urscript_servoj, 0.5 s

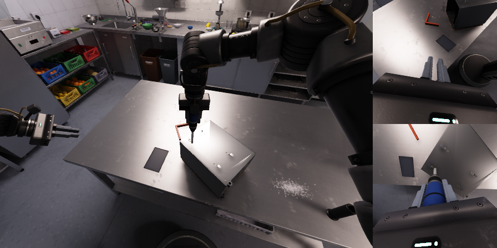R joints 113 0 -115 84 -67 25 -6, 547 -31 1110, 1 0 -100, 0 -100 0, 37. L joints 96 82 -106 96 -42 32 -140, 506 458 1078, 37 -65 -67, -93 -33 -19, 12. Torso joints 835. Base. Camera 129 0 1531, 68 0 -73, -1 -100 0
servoj([1.9702, 0.0012, -2.0115, 1.4648, -1.1756, 0.4326, -0.1091]) # right
rq_move(170) # right
servoj([1.6686, 1.4230, -1.8454, 1.6734, -0.7375, 0.5632, -2.4388]) # left
rq_move(226) # left
set_torso([0.835])
set_base([0.000, 0.000, 0.0000])

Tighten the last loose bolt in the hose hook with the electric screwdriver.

servoj([1.9606, 0.0019, -2.0139, 1.4633, -1.1701, 0.4273, -0.1103]) # right
rq_move(254) # right
servoj([1.6699, 1.4210, -1.8452, 1.6723, -0.7410, 0.5629, -2.4379]) # left
set_base([0.000, 0.000, -0.0001])
